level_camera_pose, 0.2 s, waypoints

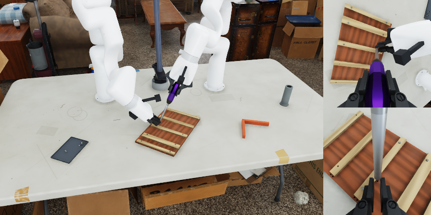R -31 788 1051, 65 75 13, 18 1 -98, 10. L 59 626 1067, -38 92 -9, -91 -36 19, 27. Camera 861, 0 56 83, 100 0 0
R492697513565575513518501402010 L515657517462592491409464519027

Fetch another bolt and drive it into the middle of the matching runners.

R492696513565575512518501402010 L515656517462592491408464519002
